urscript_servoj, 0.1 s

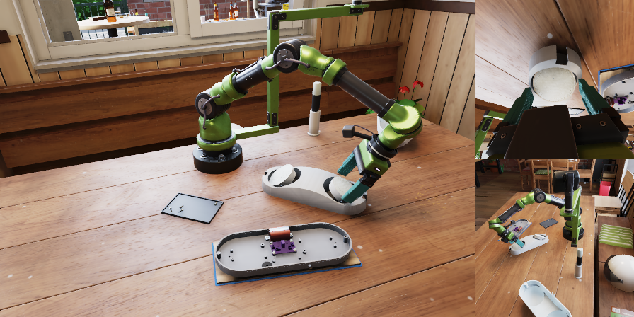R joints -39 53 -1 65 -40 111 -65, 361 263 68, -33 -36 -87, 89 -42 -17, 92. Camera 967 -203 556, -84 24 -49, 30 95 -5
servoj([-0.6801, 0.9288, -0.0229, 1.1316, -0.6894, 1.9328, -1.1305])
rq_move(6)

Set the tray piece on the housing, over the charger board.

servoj([-0.6771, 0.9226, -0.0195, 1.1633, -0.6723, 1.8952, -1.1095])
